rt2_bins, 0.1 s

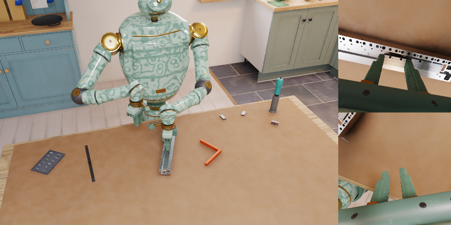R 332 -169 120, 0 0 -100, 64 -77 0, 21. L 457 -42 40, 1 -1 -100, -93 36 -1, 40. Base. Camera 1578 -330 1108, -78 21 -60, 27 96 -1

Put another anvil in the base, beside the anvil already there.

0 128 128 128 128 128 128 207 128 128 127 128 128 128 179 128 128 128
